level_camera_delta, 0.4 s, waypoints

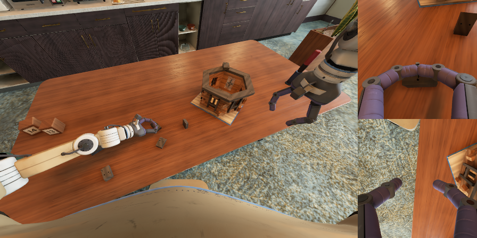R 339 315 236, 0 100 0, -39 0 92, 49, tips 0 -33 146, 0 32 146. L -126 541 349, 62 50 60, 70 0 -71, 0, tips 0 7 129, 0 -6 130. Base. Head 0 55. Camera 576, 0 82 57, 100 0 0

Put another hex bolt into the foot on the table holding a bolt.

R500500500500500500501t500500500i500500500 L497502499t500498499i500504498 E500500
